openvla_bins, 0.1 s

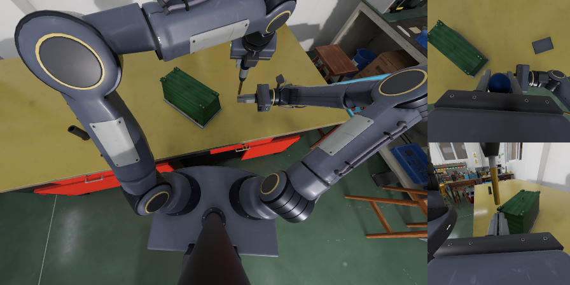R 114 -188 621, -99 1 16, 5 -92 39, 2. L 104 -259 473, 3 -6 100, 100 4 -2, 36. Base. Camera 1469, 0 -39 -92

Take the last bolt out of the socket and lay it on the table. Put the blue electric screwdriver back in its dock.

128 128 128 128 128 128 0 119 124 129 126 130 133 0 128 128 128
